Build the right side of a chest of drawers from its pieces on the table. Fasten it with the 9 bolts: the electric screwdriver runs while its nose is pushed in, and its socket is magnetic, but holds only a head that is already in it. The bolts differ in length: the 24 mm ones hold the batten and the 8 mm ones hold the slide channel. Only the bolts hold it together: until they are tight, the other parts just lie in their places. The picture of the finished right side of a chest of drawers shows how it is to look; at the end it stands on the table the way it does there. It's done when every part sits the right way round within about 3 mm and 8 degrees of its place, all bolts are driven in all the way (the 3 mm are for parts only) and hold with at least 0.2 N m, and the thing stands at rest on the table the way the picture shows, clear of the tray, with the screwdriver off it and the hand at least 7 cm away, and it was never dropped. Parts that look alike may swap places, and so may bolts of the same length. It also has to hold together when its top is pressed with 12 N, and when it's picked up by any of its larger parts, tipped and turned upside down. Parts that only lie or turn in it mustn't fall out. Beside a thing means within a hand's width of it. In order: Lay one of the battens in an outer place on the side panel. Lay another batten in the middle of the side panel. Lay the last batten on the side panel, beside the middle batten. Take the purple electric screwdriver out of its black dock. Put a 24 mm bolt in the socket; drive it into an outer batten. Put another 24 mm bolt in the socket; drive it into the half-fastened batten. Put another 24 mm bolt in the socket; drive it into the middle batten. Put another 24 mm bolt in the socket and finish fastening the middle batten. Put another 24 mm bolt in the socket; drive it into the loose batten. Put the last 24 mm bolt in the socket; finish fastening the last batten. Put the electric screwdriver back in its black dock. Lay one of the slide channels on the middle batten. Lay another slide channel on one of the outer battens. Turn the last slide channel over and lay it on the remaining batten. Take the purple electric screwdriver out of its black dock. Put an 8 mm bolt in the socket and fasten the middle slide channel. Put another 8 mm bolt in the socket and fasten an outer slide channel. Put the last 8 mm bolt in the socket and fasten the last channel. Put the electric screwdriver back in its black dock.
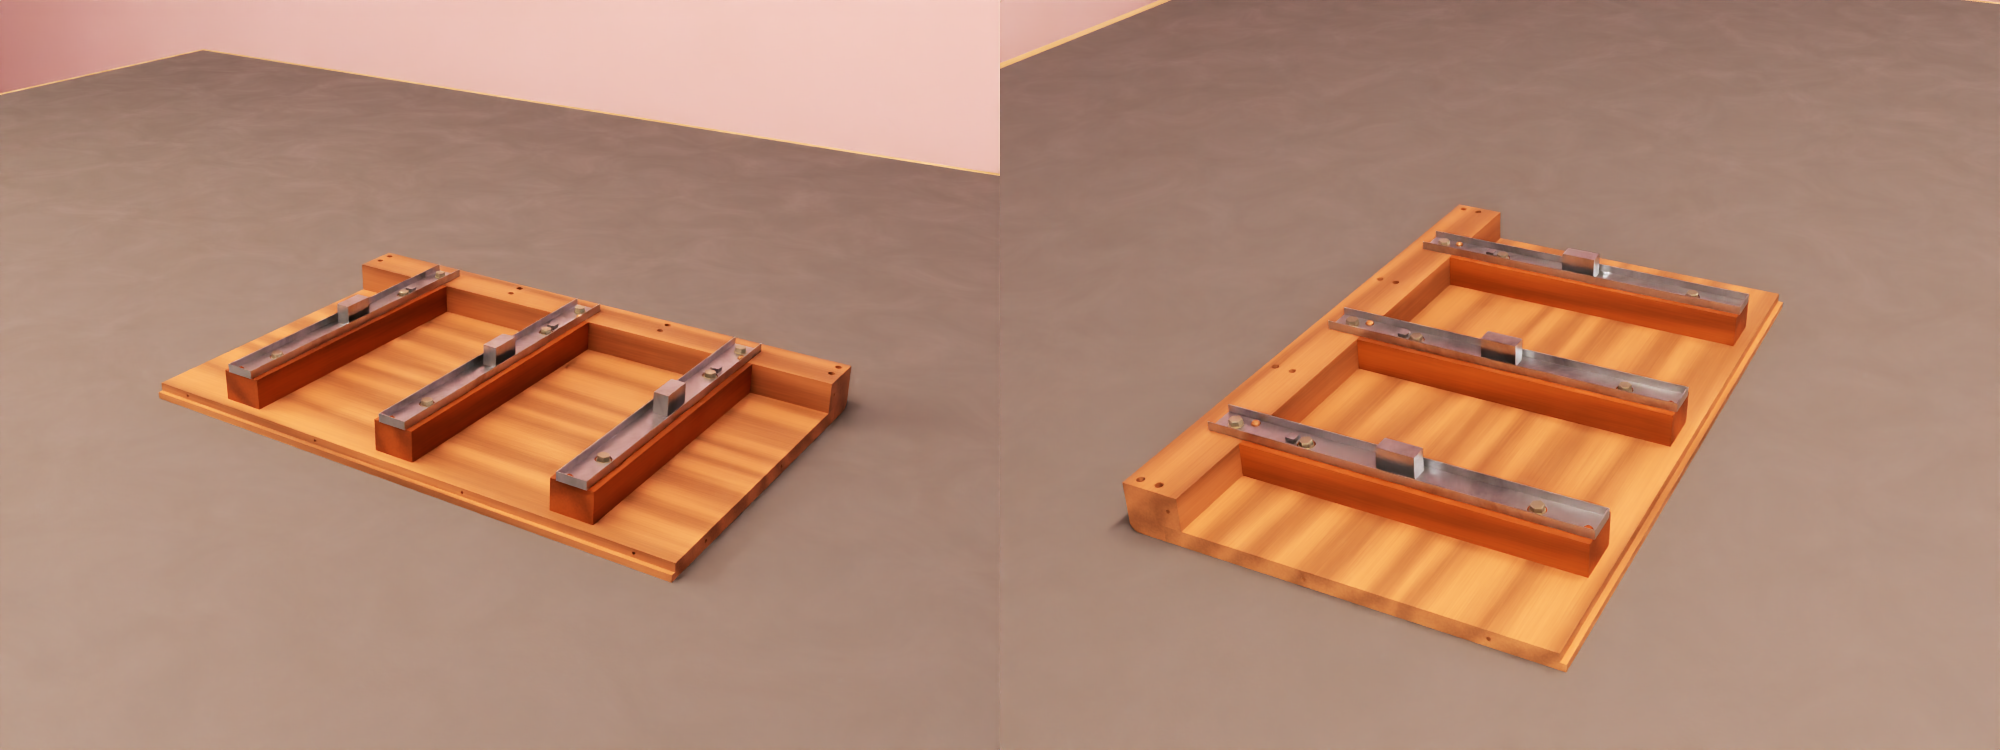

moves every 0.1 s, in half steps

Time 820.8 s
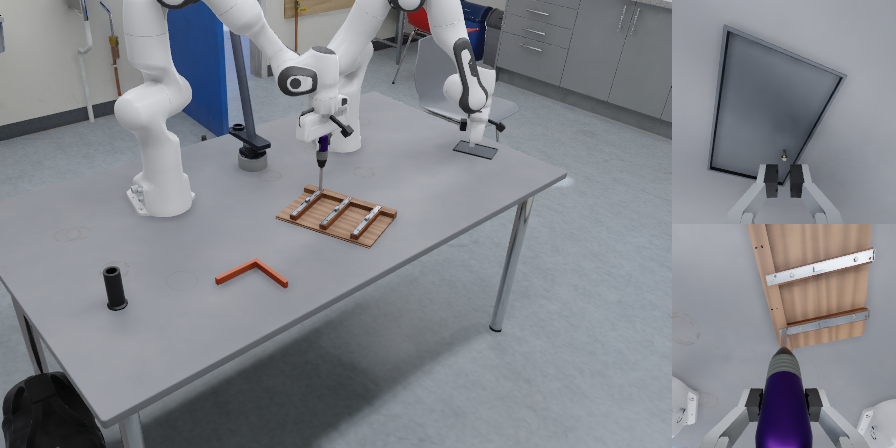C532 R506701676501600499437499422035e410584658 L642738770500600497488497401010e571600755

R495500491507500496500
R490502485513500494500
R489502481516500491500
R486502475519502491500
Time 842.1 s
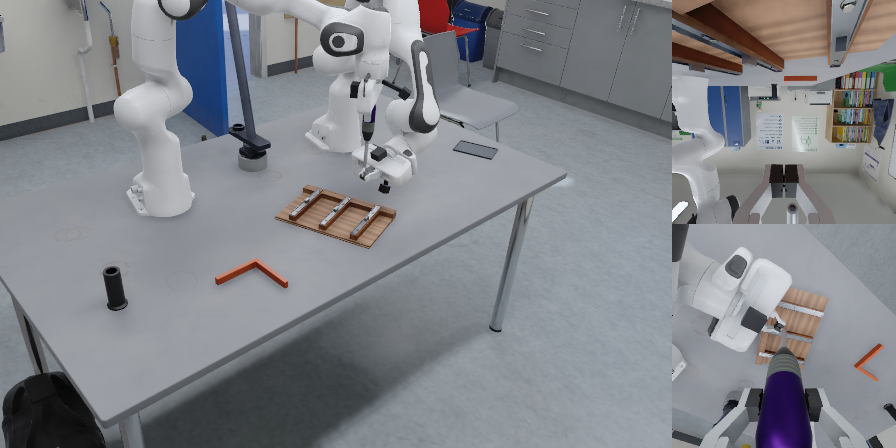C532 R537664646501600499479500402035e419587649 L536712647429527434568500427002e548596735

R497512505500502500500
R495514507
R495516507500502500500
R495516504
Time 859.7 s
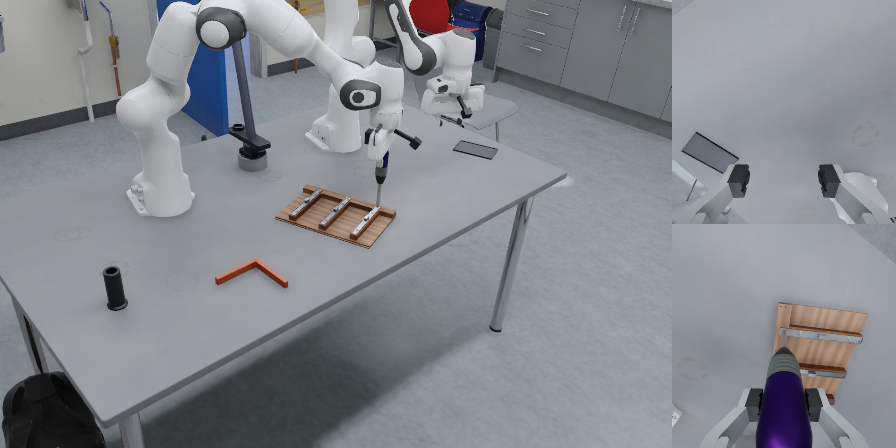C532 R549701653501600499467499406035e441601643 L608695712498600499405498469060e527581772

hold
R500512500
hold
hold
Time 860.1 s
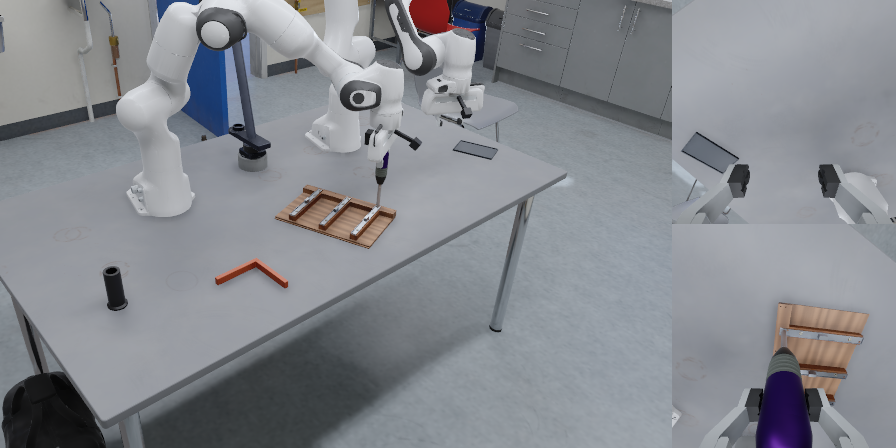C532 R549701653501600499467499406035e441601643 L608695712498600499405498469060e527581772

hold
R497510500
hold
R500512500
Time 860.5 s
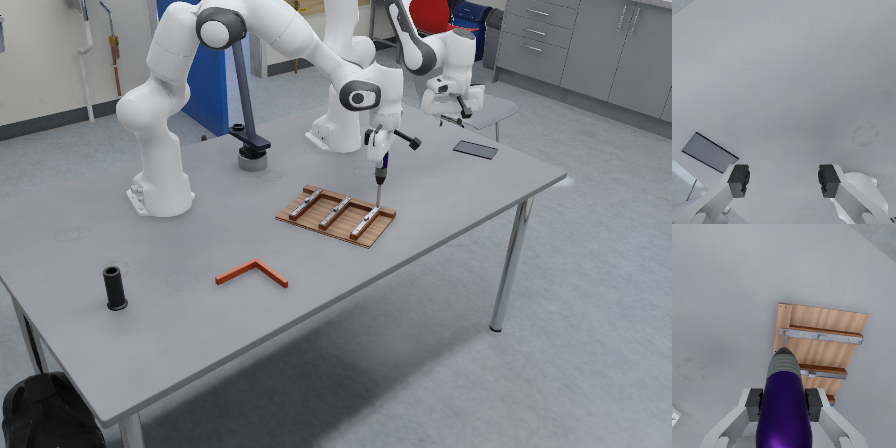C532 R549701653501600499467499406035e441601643 L608695712498600499405498469060e527581772

R500512500
hold
hold
hold
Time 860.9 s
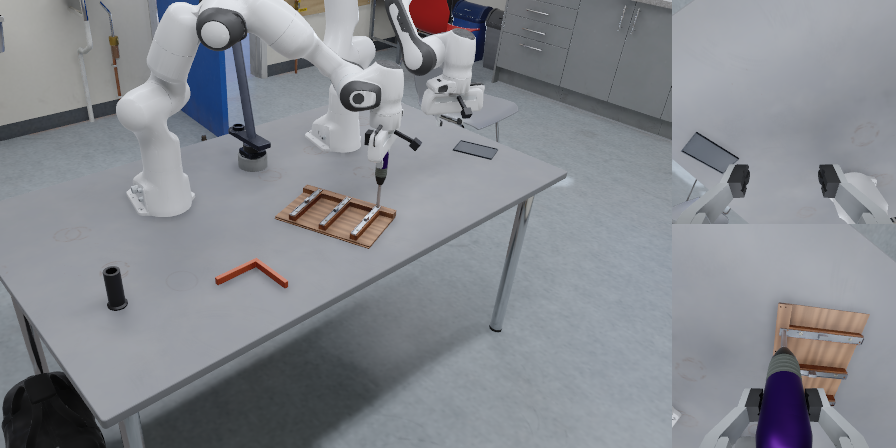C532 R549701653501600499467499406035e441601643 L608695712498600499405498469060e527581772

R499512498
hold
hold
hold
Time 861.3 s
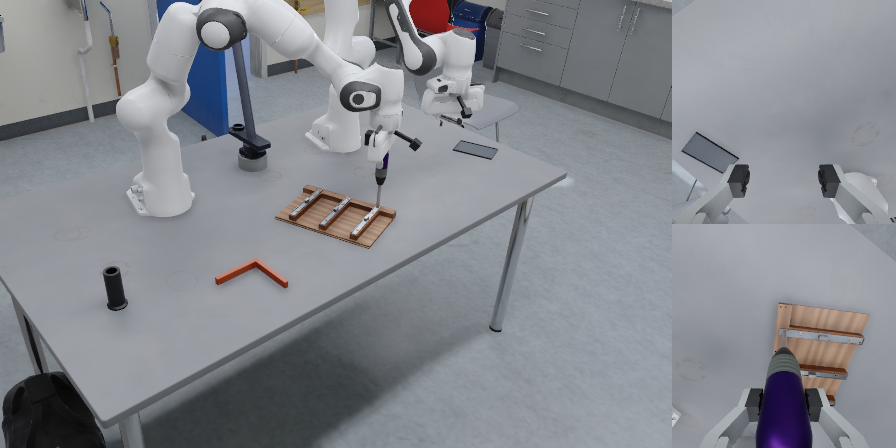C532 R549702653501600499467499406035e442601643 L608695712498600499405498469060e527581772

R498512501
hold
hold
hold
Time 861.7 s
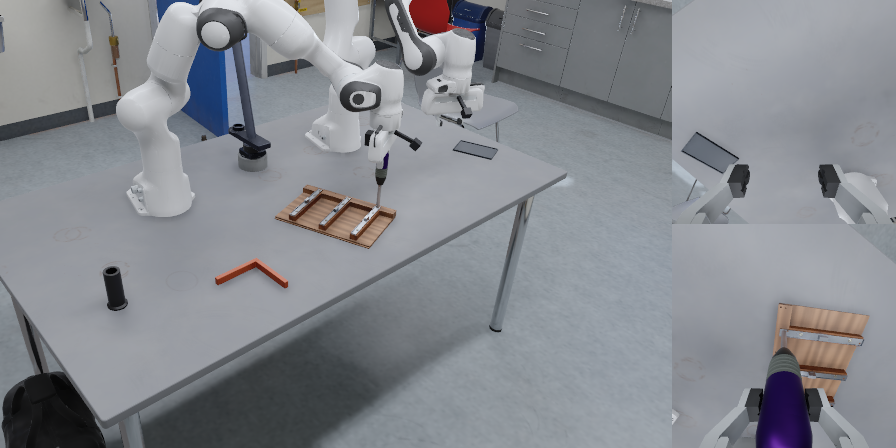C532 R549702653501600499468499405035e442601643 L608695712498600499405498469060e527581772

R497512500
hold
hold
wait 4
Re505502515
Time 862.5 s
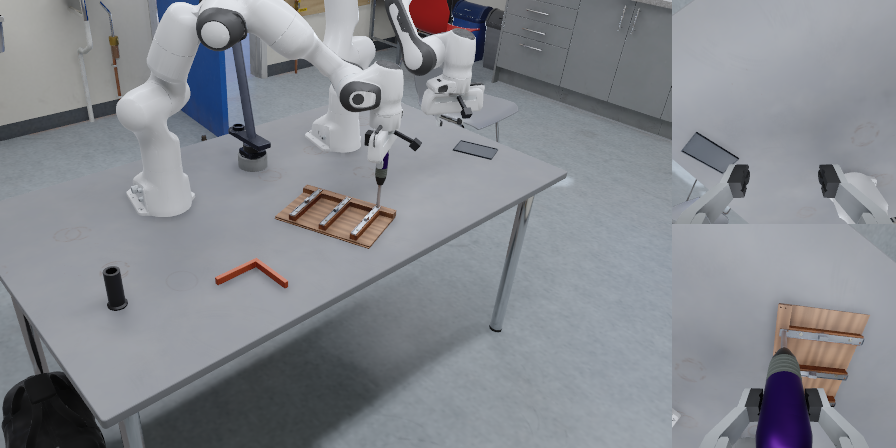C532 R549702653501600499467499406035e442601643 L608695712498600499405498469060e527581772

hold
hold
R497506500
R497500500
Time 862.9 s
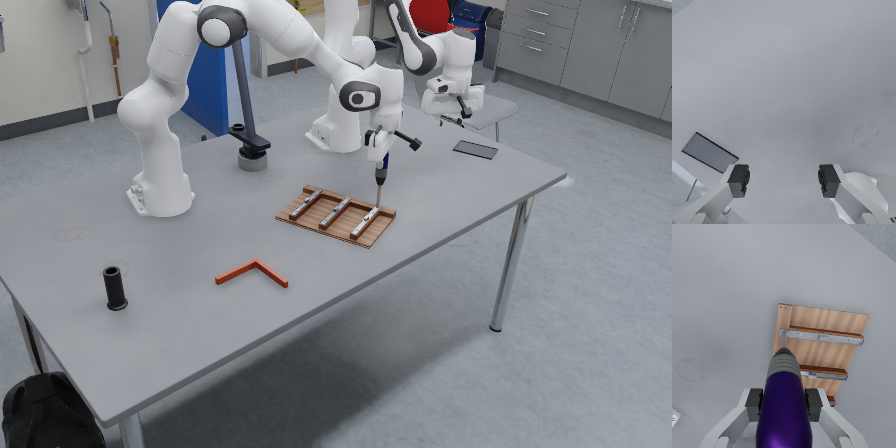C532 R549702653501600499467499406035e441601645 L608695712498600499405498469060e527581772

R497498500
R497502500
R495502494504500499500
R494502487510500496500
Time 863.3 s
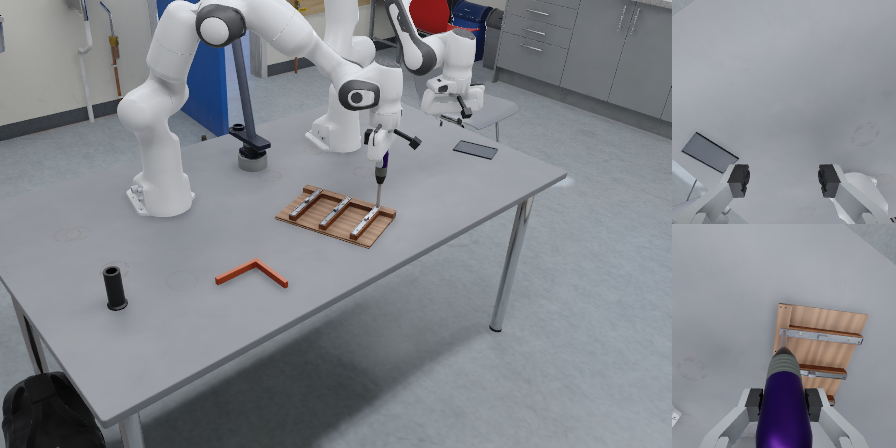C532 R549701652502600500467500405035e441600645 L608696712498600499405498469060e527581772

R490504479515500493500
R486504478515500493500
R486504475516500491500
R486506472519500491500
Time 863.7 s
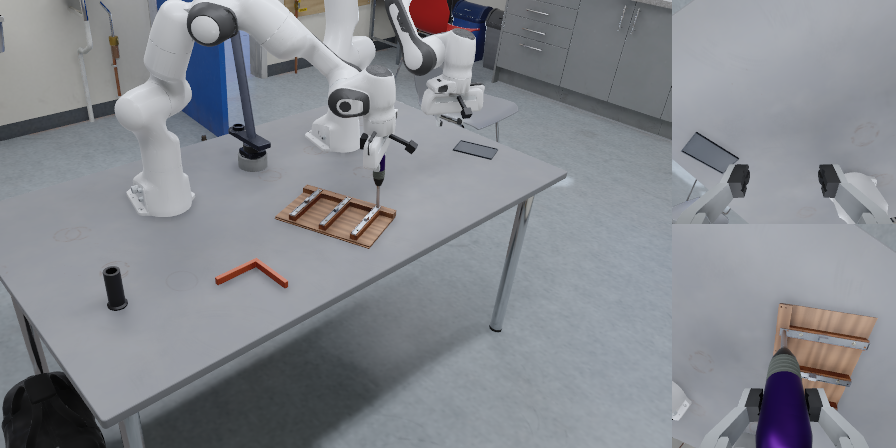C532 R547701648508599511468513406035e437598641 L608696712498600499405498469060e527581772

R485508471519502491500
R485510473519502491500
R488510476515500493500
R489508481512500495500
